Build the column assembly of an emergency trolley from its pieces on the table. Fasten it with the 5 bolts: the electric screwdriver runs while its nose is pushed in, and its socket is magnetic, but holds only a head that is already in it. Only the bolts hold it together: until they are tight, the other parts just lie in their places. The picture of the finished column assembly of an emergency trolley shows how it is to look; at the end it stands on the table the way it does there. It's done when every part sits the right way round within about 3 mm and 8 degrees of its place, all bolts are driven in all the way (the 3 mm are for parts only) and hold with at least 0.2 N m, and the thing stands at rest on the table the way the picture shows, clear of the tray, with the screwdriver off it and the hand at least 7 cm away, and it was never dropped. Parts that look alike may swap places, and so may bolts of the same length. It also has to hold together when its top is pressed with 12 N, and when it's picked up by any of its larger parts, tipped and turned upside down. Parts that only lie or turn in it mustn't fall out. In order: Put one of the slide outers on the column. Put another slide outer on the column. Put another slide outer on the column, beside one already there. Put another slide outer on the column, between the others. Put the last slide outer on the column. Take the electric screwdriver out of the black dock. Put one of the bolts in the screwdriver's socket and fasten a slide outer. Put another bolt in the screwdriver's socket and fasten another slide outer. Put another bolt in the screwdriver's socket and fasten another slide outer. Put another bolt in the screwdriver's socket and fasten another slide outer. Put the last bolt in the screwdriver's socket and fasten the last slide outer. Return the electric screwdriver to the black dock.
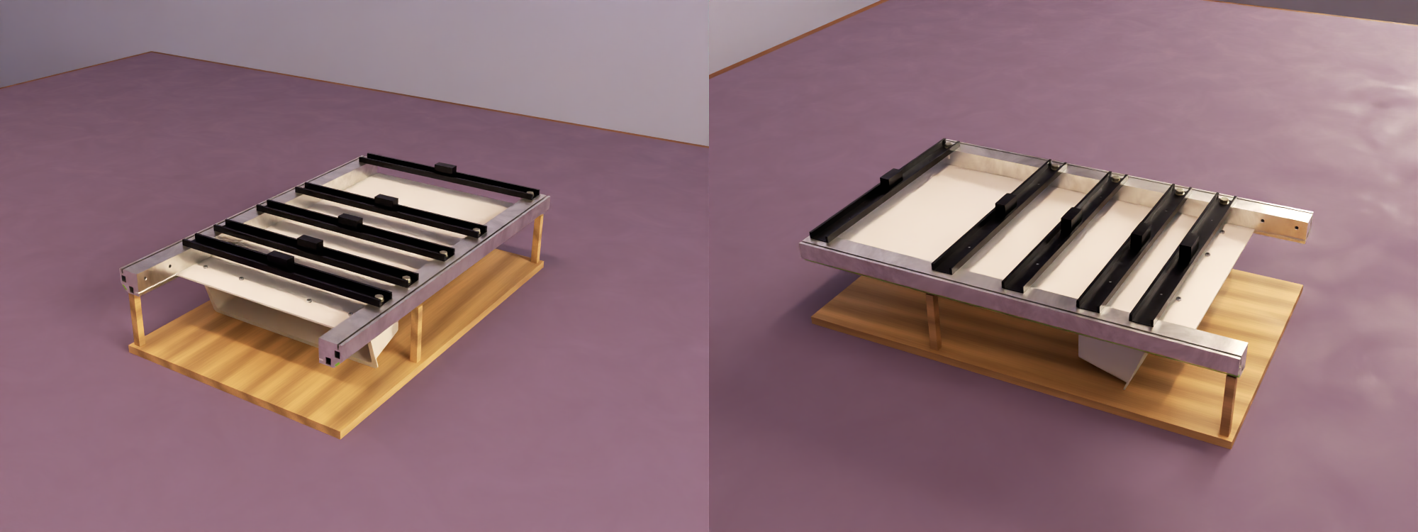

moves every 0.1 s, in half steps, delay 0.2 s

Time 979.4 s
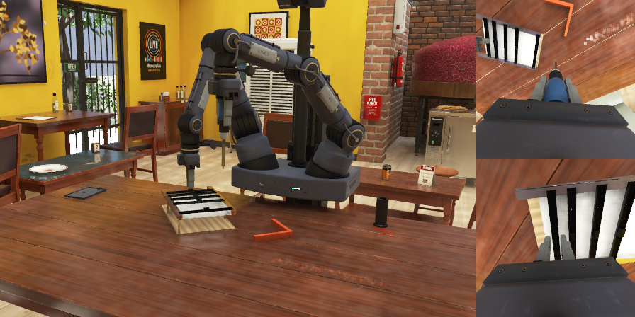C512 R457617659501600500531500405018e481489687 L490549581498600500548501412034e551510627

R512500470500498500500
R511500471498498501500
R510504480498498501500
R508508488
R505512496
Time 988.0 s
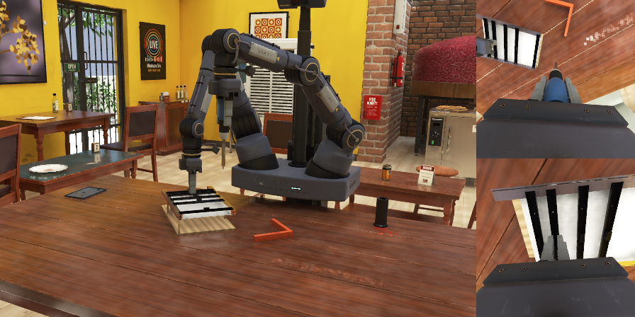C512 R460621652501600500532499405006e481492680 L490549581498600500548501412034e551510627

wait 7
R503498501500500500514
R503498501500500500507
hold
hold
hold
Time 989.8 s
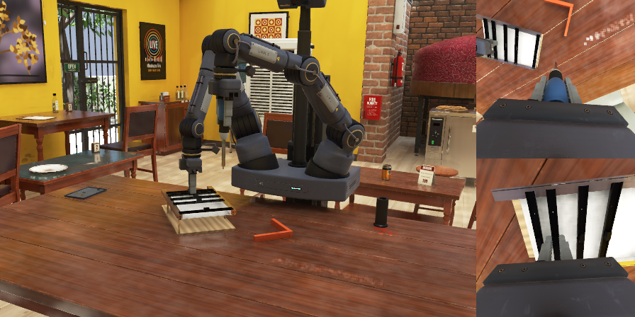C512 R460621652501600500532500405013e481492681 L490550581499600500547501412034e552509627

R506466495499498503500 L519540493498526501500
R513460490497496503500 L524550491500532500500
R527460477495490504500 L526554490500534500500
R539466466494484505506 L526556490500534500500
R555480452493478508500 L524554491498534501500
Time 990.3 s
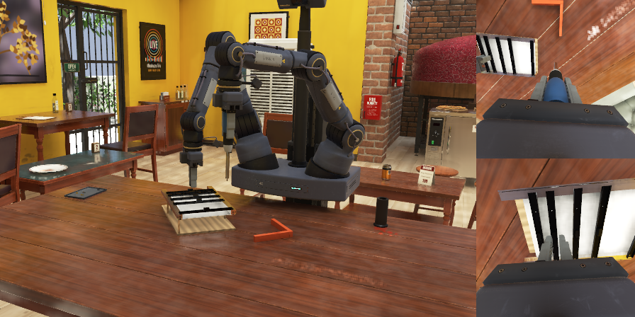C512 R461614651500600499533499406013e485488686 L493560579498600500529501404034e557506627

R572490438489474510500 L524556491498534501500
R582496429487470510500 L523546494500528500500
R583498428487468510500 L520538495500522500500
R585498432487468510500 L513524499500516500500
R586500434487468510500 L507514501500510500500
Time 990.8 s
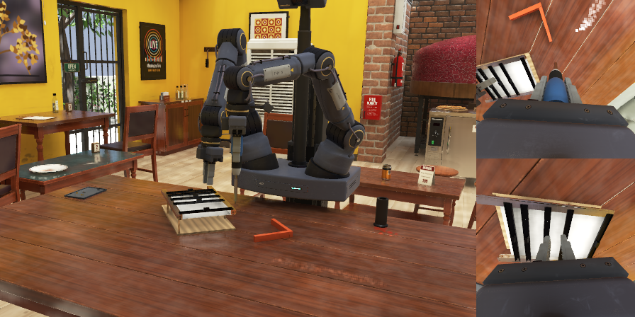C512 R477609636493599489553495415019e495486685 L500576576498600500498500400034e562504623

R583502433485468511500 L504504500
R580506430485468511500
R582504429487468510500
R584502430487470510500
R586498429485468511500
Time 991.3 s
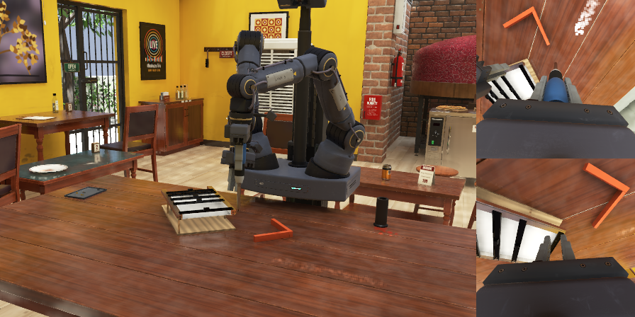C512 R501610615488596473579493439019e515490674 L501580575498600500490500401034e563505622

R585496432487468510500
R583496431487468510500
R579496432487470510500
R570498441489474510500
R558498453490478507500
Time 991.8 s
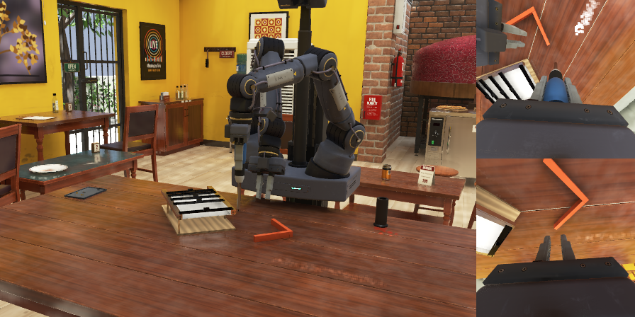C512 R522610597488591460593496463019e529496670 L501580575498600500490500401034e563505622

R537498470493486503500
R519498484496492502500
R509498496
R503498501498498501500
hold
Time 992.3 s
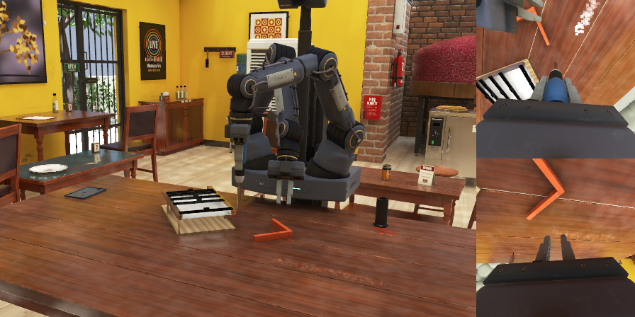C512 R536610585491587452598499480019e537501666 L501580575498600500490500401034e563505622

hold
hold
hold
B500496500
B500485500
B500471500
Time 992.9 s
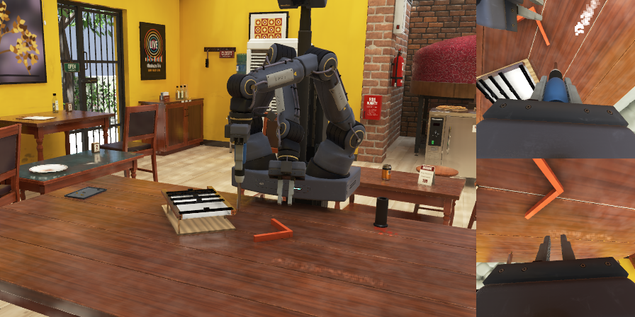C512 R536610585491587451598500481019e537501667 L501580575498600500490500401034e563505622

B500459500
B499449500
B499443500
B500442499
L503498501 B500443499
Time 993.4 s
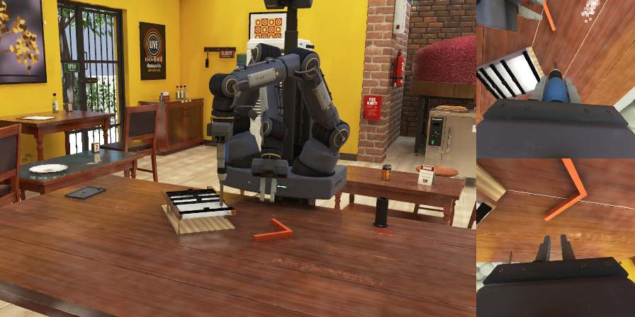C512 R517610594491587451598500481019e516501677 L483580585498600500490500401034e542505633

B500448500
B500459500
B500469500
B500483500
hold
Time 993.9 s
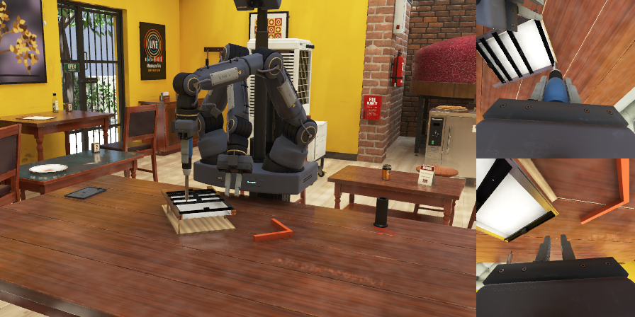C512 R494610605491587451598499481019e496501687 L459580596498600500490500401034e522505642

hold
hold
hold
hold
hold
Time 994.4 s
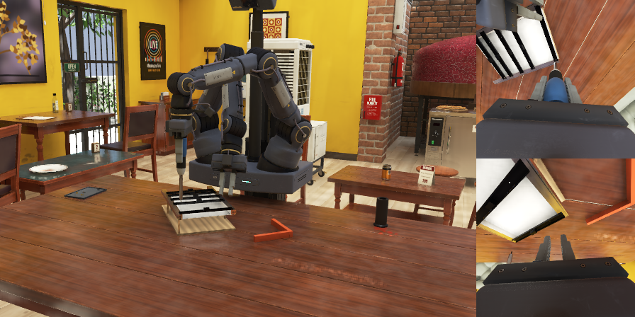C512 R491610607491587451598500481019e492501688 L456580598498600500490500401034e518505644

hold
hold
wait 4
R501502502 L501500502
R501504502 L501502502
R499508503 L499508503
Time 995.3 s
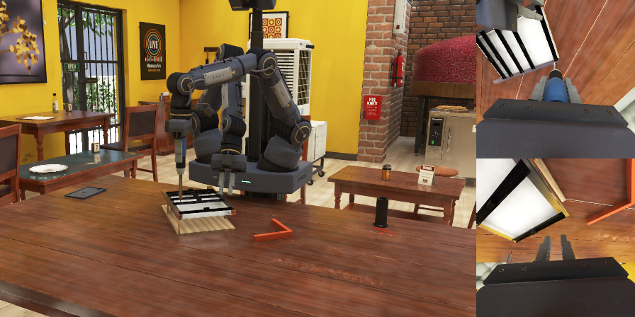C512 R490610607491587451598500481019e492501688 L456580598498600500490500401034e518505644

R500514504 L499512503
R500522504 L498516501
R499522503 L498518501
R499522503 L499518503
R499518503 L499514503
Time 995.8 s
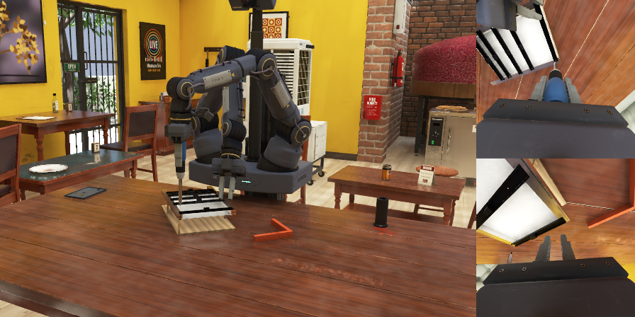C512 R491614607491587451598500481019e493503687 L456584597498600500490500401034e517505643

R501512502 L499508503
R500506500 L501504502
hold
hold
hold
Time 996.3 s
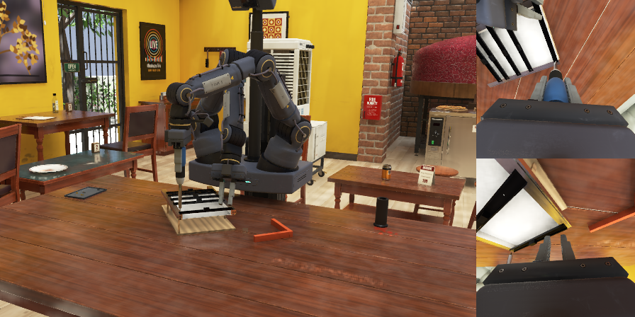C512 R490618607491587451598500480019e495505685 L456588597498600500490500401034e517506643

hold
hold
hold
hold
hold
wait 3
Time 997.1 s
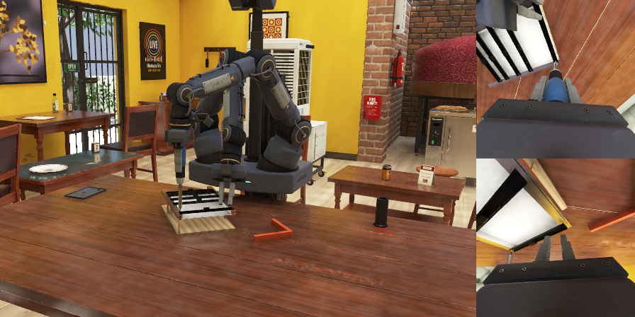C512 R490618607491587451598500480019e495505685 L456588597498600500490500401034e517506643

hold
hold
hold
hold
hold
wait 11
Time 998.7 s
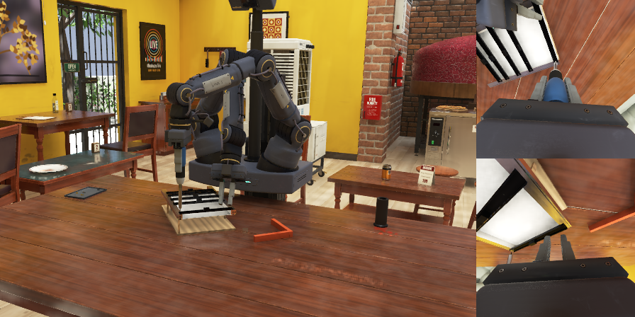C512 R490618607491587451598500480019e495505685 L456588597498600500490500401034e517506643

hold
hold
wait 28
R499500503 L499498503
L499500503
R499502503 L501502502
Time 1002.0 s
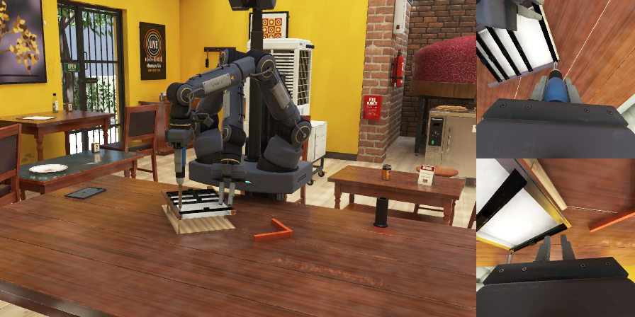C512 R490618607491587451598500480019e495505685 L456588597498600500490500401034e517506643

R501504502 L501506502499500498500
R501504502 L501506502
R501502502 L501504502
R501502502 L502502504
L500504504
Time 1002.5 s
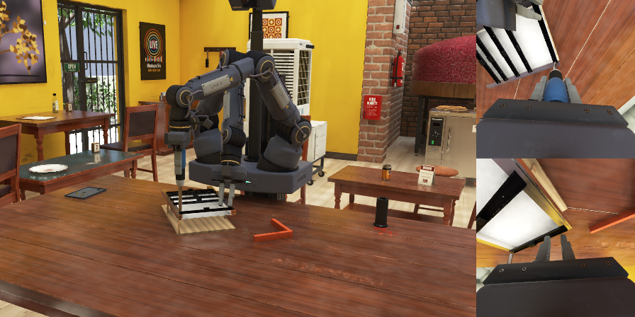C512 R490619607491587451598500480019e496506684 L455589597499600500490500401034e516507642

R501500502 L499504503
hold
L501500502
L498500501
hold
L500500500500500500500
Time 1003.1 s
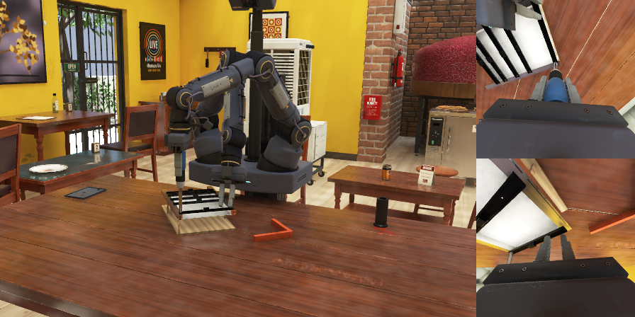C512 R491619607491587451598500480019e496506684 L455591597499600500490500401034e516508642

L504500498
hold
L504500503
L503500505
L501500506
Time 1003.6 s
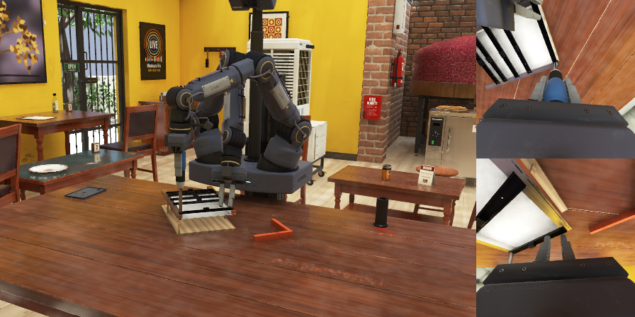C512 R491620607491587451598500480019e496506684 L456591597499600500490500401034e516508642

L498498505
hold
L497498504
L496498502
L497498499
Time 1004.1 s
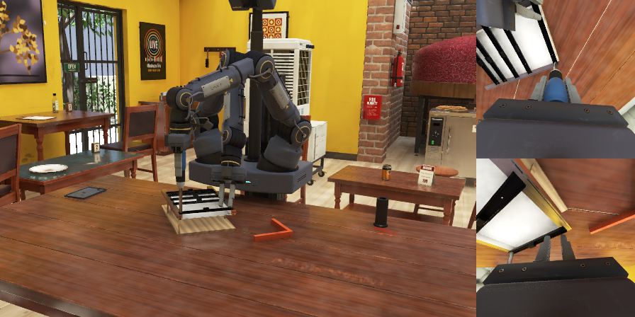C512 R491620607491587451598500480019e496506684 L456591597499600500490500401034e516507642

hold
L500498500
hold
hold
hold
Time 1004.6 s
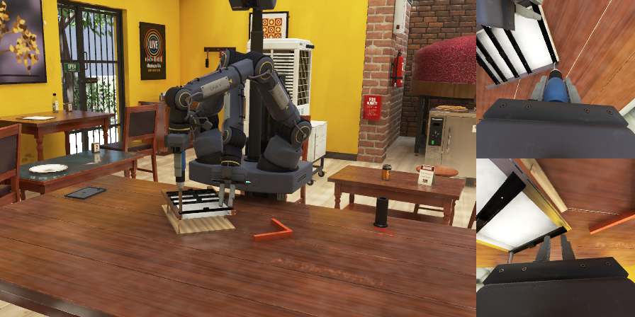C512 R491619607491587451598500480019e496506684 L455591597500600501490501401034e515508642

hold
hold
hold
hold
L500500504
L502500504
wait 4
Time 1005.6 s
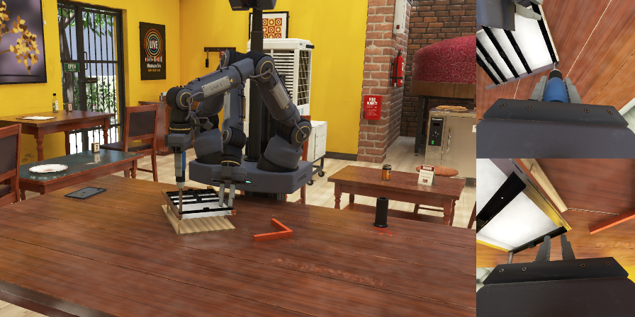C512 R490620607491587451598500480019e496506684 L456591597499600500490500401034e516508642

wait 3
R501500502
R501502502
R499504503
R500504504 L499502503
L501504502
L501506502
